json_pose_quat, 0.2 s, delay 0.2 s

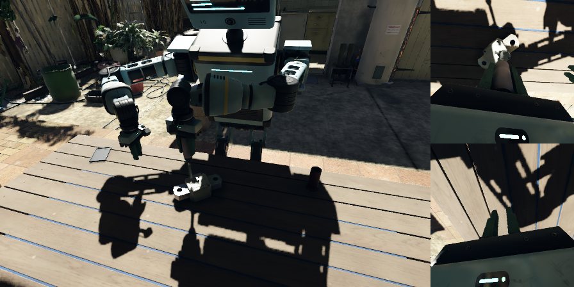R 452 -330 121, 0 0 -100, 100 1 0, 18. L 498 -81 218, 0 -1 -100, -17 -98 1, 33. Base. Camera 1108 221 690, -79 -26 -55, -28 96 -4
{"right": {"position": [0.452, -0.330, 0.121], "rotation": [0.000, -0.703, -0.711, -0.002], "gripper": 0.018}, "left": {"position": [0.498, -0.081, 0.218], "rotation": [0.003, 0.996, -0.088, -0.001], "gripper": 0.033}, "base": [0.000, 0.000, 0.000]}

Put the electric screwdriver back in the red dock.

{"right": {"position": [0.451, -0.330, 0.121]}, "left": {"position": [0.472, -0.004, 0.242], "rotation": [0.002, 0.996, -0.087, -0.002], "gripper": 0.000}}
